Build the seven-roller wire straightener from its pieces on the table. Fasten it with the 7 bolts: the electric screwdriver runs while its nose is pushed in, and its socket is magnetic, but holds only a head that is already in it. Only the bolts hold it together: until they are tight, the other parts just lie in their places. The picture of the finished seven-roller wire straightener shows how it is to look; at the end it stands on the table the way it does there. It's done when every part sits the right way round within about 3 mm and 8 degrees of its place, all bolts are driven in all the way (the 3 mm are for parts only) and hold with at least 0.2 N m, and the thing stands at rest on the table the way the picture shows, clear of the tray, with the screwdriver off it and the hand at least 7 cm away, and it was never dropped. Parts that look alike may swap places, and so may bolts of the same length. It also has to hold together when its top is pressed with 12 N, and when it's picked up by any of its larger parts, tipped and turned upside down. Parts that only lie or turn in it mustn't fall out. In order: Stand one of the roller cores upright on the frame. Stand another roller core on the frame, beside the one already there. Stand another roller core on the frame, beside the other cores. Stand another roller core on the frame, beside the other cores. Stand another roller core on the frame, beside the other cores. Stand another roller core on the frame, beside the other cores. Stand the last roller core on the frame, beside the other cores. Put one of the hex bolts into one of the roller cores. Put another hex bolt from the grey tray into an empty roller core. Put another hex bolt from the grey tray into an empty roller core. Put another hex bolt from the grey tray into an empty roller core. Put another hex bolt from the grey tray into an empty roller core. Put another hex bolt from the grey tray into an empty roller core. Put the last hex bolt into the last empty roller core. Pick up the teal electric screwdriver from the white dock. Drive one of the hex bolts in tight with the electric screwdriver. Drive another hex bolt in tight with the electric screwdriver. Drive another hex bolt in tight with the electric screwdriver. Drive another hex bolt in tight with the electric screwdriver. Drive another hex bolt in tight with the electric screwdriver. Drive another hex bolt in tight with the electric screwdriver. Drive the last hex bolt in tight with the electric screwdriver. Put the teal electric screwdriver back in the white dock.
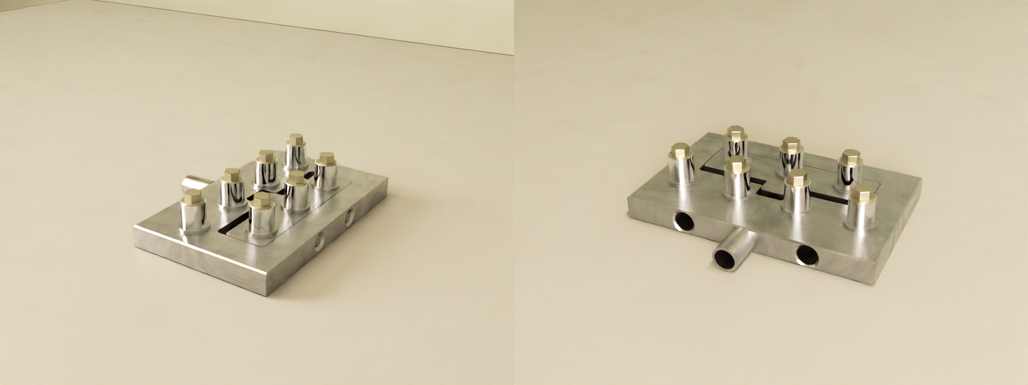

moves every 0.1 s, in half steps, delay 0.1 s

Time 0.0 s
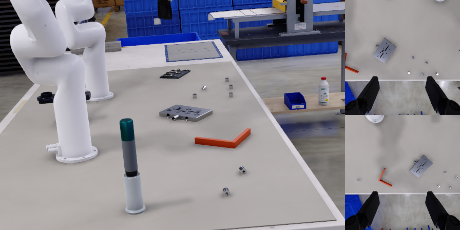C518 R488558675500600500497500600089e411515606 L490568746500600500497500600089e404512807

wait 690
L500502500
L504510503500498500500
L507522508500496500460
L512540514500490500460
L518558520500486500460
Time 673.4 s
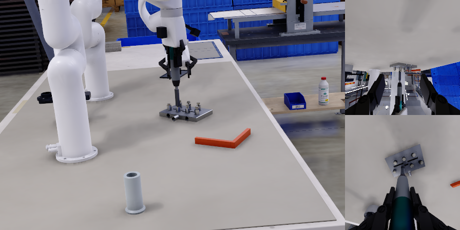C518 R494603713499600500553500415030e423511640 L497632783502564423600500502070e432514797

hold
R496510497
hold
hold
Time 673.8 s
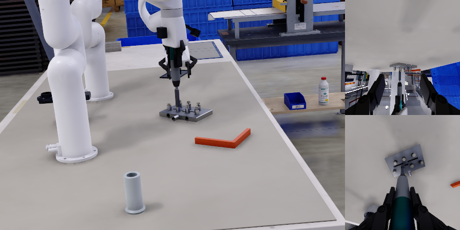C518 R494604713499600500553500415030e423511640 L497632783502564423600500502070e432514797

R499508498
R499510498
hold
hold
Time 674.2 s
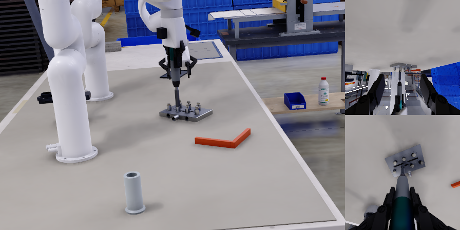C518 R494604713499600500553500415030e423512640 L497632783502564423600500502070e432514797

hold
R497510499
hold
hold
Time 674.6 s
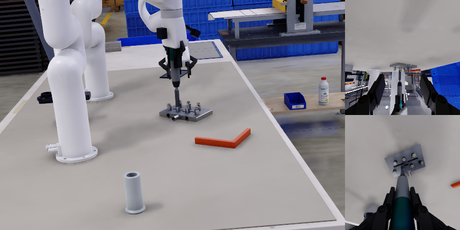C518 R494604713499600500553500415030e423512640 L497632783502564423600500502070e432514797

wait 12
R499506498
R499498498
R499490498
R497484499
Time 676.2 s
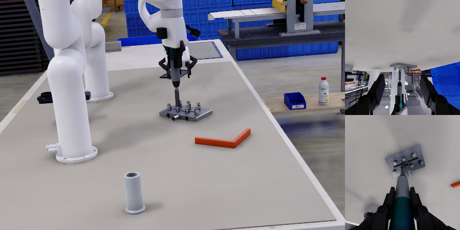C518 R494603713499600500553500415030e423511640 L497632783502564423600500502070e432514797

R498476501498498501500
R499472503498496501500
R500478504500490500500
R501484511500480500500
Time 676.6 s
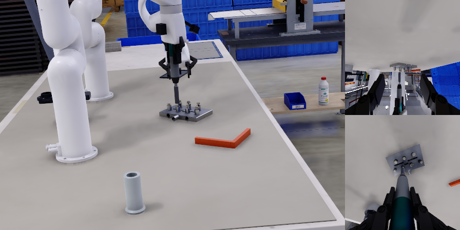C518 R494600713499600499554500416030e421511640 L497632783502564423600500502070e432514797

R501488515500474500500
R502496517501470502500
R502498520501468502500
R502498520500468500500
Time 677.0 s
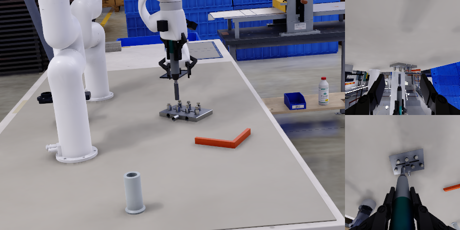C518 R494598716498600500570501429030e425512640 L497632783502564423600500502070e432514797

R501498518500468500500
R502496517500472500500
R501498511500480500500
R500498509500486500500
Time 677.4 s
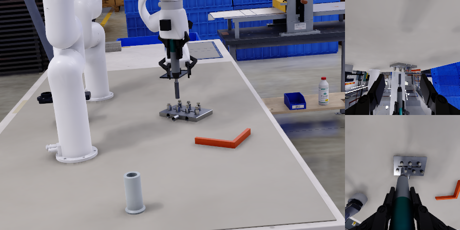C518 R494598719498600499584501445030e428512641 L497632783502564423600500502070e432514797

R501500506500492500500
R501500502500496500500
hold
hold
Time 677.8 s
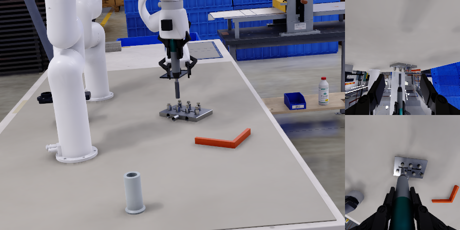C518 R495598720498600499587501450030e429512641 L497632783502564423600500502070e432514797

R500498500
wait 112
R501500502500502500500
R503502505500504500500
R505502509500506500500
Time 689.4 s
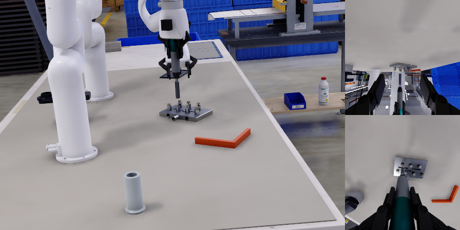C518 R495598721499600499586501449030e430513641 L497632783502564423600500502070e432514797

R506502511500506500500
R503502510500506500500
R505504509500506500500
R503504505500504500500
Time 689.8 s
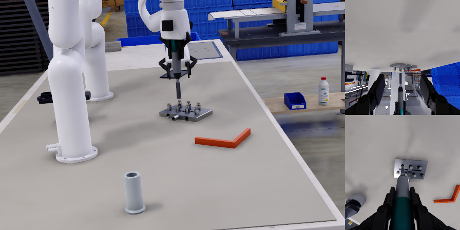C518 R496599723499600499584501445030e432513641 L497632783502564423600500502070e432514797

R501504502
R500504500
R500504500
R500504500
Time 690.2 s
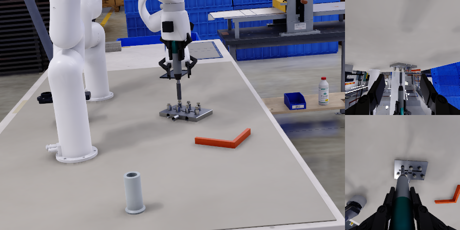C518 R496600723498600499583501444030e434514641 L497632783502564423600500502070e432514797

R500502500
R498504501
hold
hold
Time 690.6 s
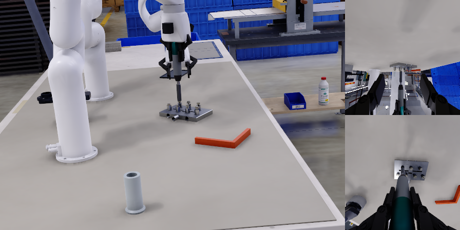C518 R496601723498600499583501444030e434514641 L497632783502564423600500502070e432514797

hold
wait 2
Re489498508
hold
hold
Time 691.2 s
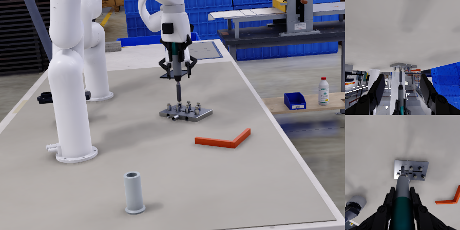C518 R496601723498600499583501444030e433514643 L497632783502564423600500502070e432514797

hold
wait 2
R500500500
R500502500
R500508500
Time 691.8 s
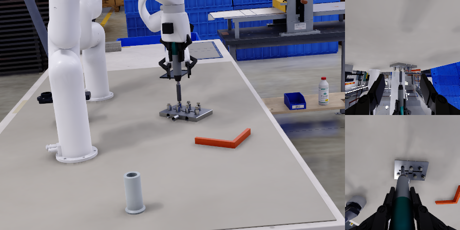C518 R496601723498600499583501444030e433513643 L497632783502564423600500502070e432514797

R499510498
R498510496
R496512497
hold
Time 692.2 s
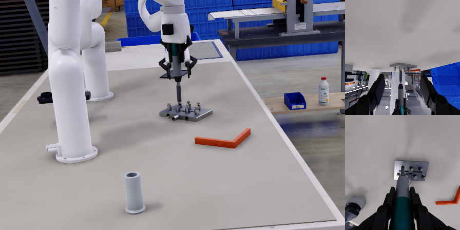C518 R496602723499600499583501444030e433514643 L497632783502564423600500502070e432514797

hold
R498510496
hold
hold
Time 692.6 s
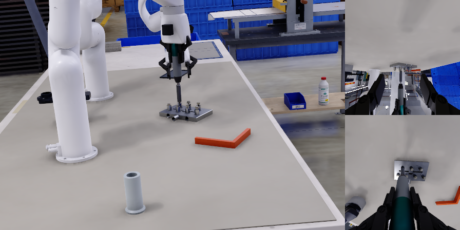C518 R496603723499600499583500444030e433514643 L497632783502564423600500502070e432514797

hold
R498510496
hold
R498510496
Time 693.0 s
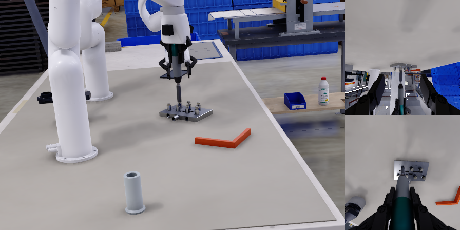C518 R496603723499600499583501444030e433513643 L497632783502564423600500502070e432514797

R499510498
hold
R498510496
R498510496
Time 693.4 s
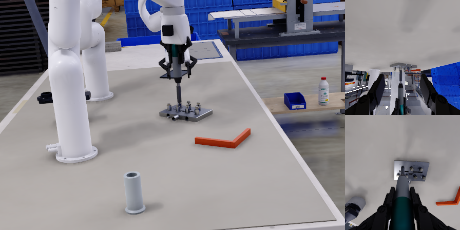C518 R496603723499600499583501444030e433514643 L497632783502564423600500502070e432514797

hold
R499510498
hold
R496512497
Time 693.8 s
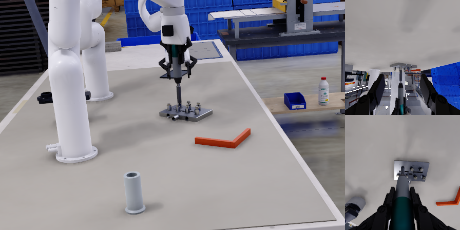C518 R496603723499600499583501444030e433514643 L497632783502564423600500502070e432514797

hold
hold
hold
R499510498
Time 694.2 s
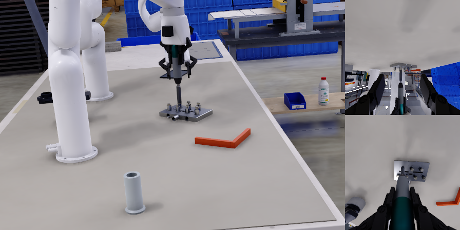C518 R496604723499600499583500444030e433514643 L497632783502564423600500502070e432514797

hold
R498510496
hold
R498512496
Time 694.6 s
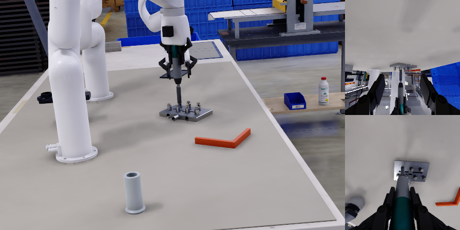C518 R496604723499600499583500445030e433514643 L497632783502564423600500502070e432514797

hold
hold
hold
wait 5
Re495500507
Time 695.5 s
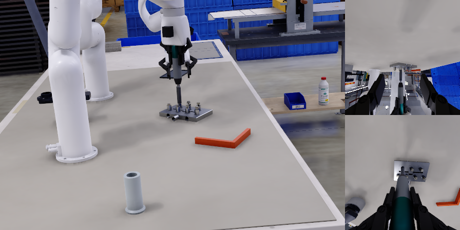C518 R496604723499600499583501444030e433514643 L497632783502564423600500502070e432514797

hold
hold
hold
hold
